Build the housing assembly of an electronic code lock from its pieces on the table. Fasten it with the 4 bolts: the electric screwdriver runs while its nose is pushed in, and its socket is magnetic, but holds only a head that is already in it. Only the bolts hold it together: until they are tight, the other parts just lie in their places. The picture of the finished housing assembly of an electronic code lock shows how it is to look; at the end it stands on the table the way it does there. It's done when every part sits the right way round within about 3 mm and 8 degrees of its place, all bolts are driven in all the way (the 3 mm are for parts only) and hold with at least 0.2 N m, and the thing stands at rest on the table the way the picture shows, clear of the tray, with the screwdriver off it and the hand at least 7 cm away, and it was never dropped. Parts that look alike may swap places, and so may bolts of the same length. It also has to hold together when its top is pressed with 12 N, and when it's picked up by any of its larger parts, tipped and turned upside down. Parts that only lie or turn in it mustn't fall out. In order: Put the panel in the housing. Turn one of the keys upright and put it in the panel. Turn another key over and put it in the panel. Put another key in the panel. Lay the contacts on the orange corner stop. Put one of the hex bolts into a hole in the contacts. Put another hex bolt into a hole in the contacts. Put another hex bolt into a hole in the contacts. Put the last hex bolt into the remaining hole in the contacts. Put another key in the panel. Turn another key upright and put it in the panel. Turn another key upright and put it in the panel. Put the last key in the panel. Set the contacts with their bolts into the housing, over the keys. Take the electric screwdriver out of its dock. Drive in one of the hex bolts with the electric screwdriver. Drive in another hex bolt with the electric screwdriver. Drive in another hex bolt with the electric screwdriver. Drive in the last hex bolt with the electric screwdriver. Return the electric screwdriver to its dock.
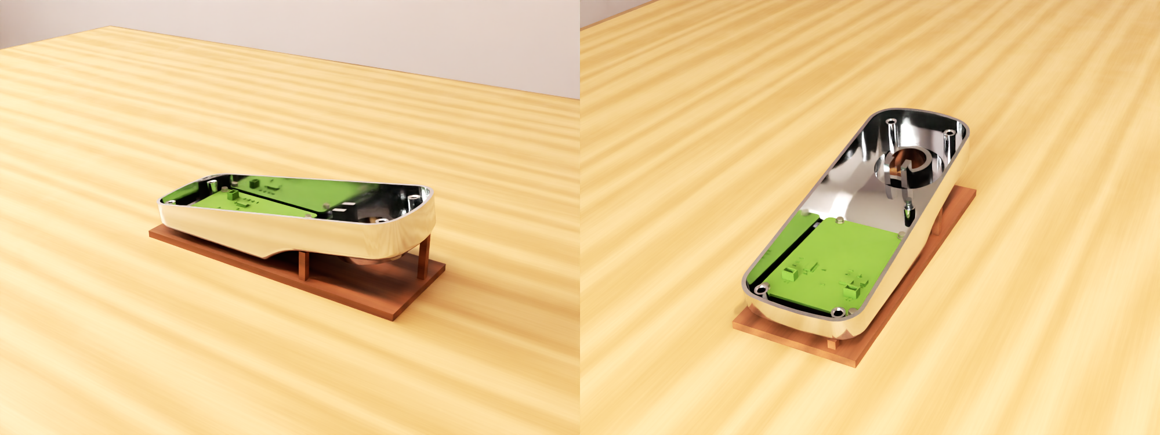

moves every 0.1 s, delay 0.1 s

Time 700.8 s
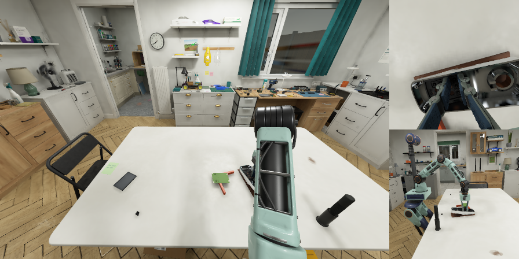C533 R590671378500600500517500401020e549545324 E501533

hold
hold
hold
hold
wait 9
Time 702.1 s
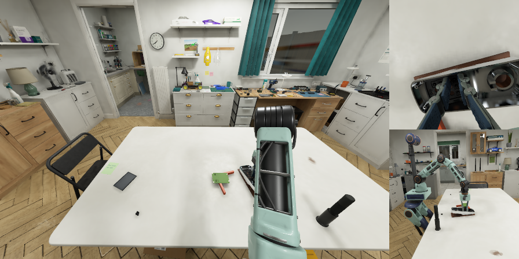C533 R590671378500600500517500401020e549545324 E501533

hold
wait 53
R500497500
R500492500
R500484501
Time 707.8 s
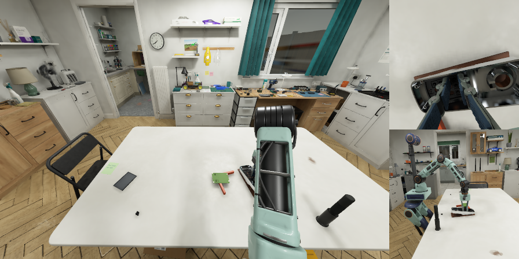C533 R590671377500600500517500401020e549545324 E501533

R498480501500499500505
R493479499500496500500
R486481496500493500500
R474486492500487500500
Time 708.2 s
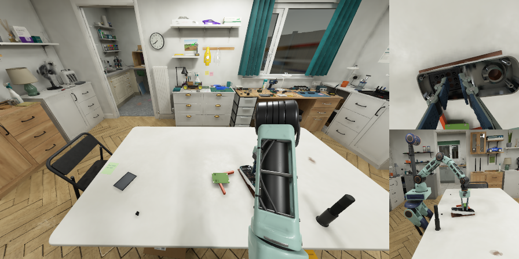C533 R588662377500600500521500402025e547540321 E501533

R463492488499481500500
R457496487499478500500
R455497487500477500500
R454498487500476500500
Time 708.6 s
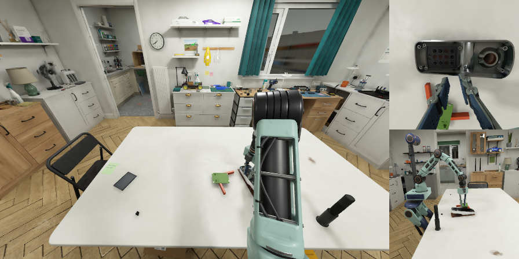C533 R572659372500600500547500412025e541532315 E501533

R454498486499476500500
R454499485499476500500
R454498485500476500500
R453498484500476501500
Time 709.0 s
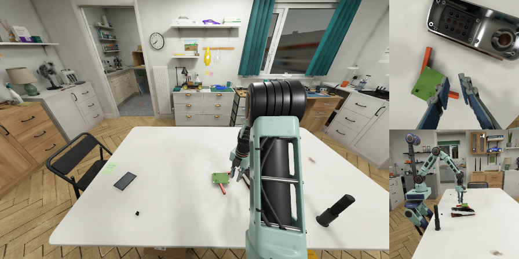C533 R552658366500600500576500435025e534526309 E501533

R453500484499476500500
R454502486499476500500
R453502487499476500500
R454502487499477501500
